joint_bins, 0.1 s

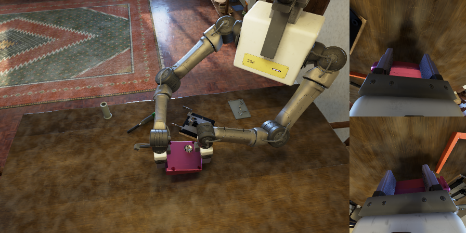R joints 59 27 -63 65 -121 88 81, 640 -238 110, 2 -3 -100, -77 -64 0, 64. L joints 43 -7 -51 73 29 -109 4, 504 -74 105, -3 4 -100, 76 65 0, 64. Torso joints 614. Base. Camera 1060 125 1095, -53 -35 -77, -53 84 -1

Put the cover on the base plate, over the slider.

128 128 128 128 128 128 128 173 128 128 128 128 128 128 128 174 128 126 126 129
